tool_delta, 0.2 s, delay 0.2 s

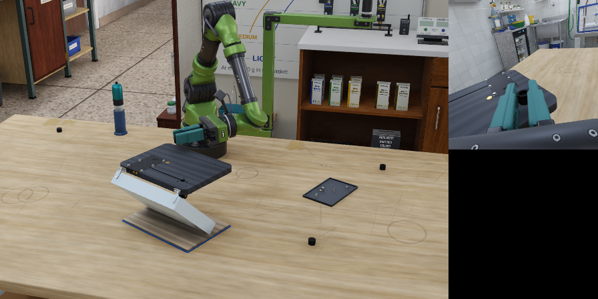R -126 636 1543, -93 9 -35, -35 1 94, 17. Camera 840, 0 40 92, 100 1 0

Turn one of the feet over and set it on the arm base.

R493506500500510499483
